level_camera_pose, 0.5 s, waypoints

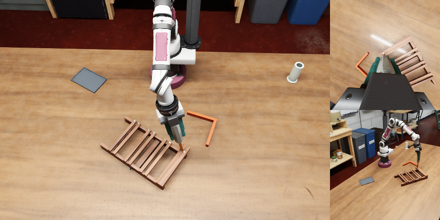R 20 892 482, 20 97 -15, -94 15 -30, 30. Camera 1084, -2 84 55, 100 3 0
R505723370520597485406515470030

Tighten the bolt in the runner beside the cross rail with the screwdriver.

R495725367545589492413542473000
